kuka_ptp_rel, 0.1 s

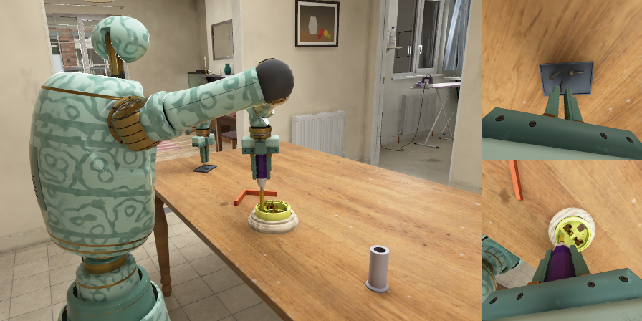R joints 125 40 -118 115 -104 85 -11, 462 -177 156, 0 0 -100, 82 -57 0, 32. L joints 87 58 -86 69 114 -94 150, 560 472 52, 0 0 -100, 93 37 0, 11. Torso joints 246. Base. Camera -106 -1048 486, 48 84 -26, 86 -50 -4

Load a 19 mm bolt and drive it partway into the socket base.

R: PTP_REL {A1 -0.25, A2 0.12, A3 -0.13, A4 0.11, A5 -0.25, A6 -0.24, A7 0.16}
R: GRIP(22.3)
